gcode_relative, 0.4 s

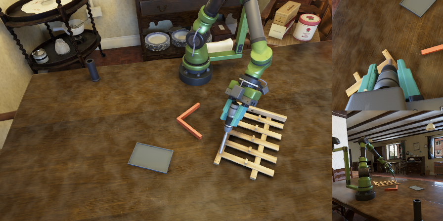R 429 12 913, 43 -47 -78, -85 -49 -18, 34. Camera 884 -242 1508, -66 6 -74, 14 99 -4

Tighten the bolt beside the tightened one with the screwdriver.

G91 G1 X-7.5 Y6.9 Z2.2 A-2.7 B-4.0 C0.2 S0.0
